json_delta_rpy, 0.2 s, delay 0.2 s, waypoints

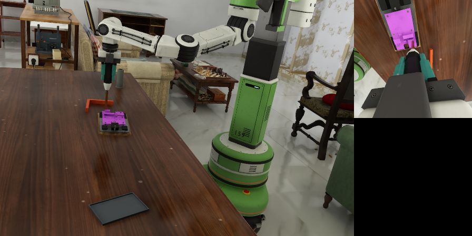R 801 -378 199, -1 -2 -100, 73 -69 1, 34. Base. Camera 1898 690 629, -79 -49 -36, -56 82 13

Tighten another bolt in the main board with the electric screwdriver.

{"arm": {"position": {"x": -7.9, "y": -8.0, "z": 0.8}, "rotation": {"roll": 0.9, "pitch": -1.2, "yaw": 0.0}, "grip": 0.00}, "base": {"forward": 0.2, "left": 0.2, "turn_left": 0.0}}
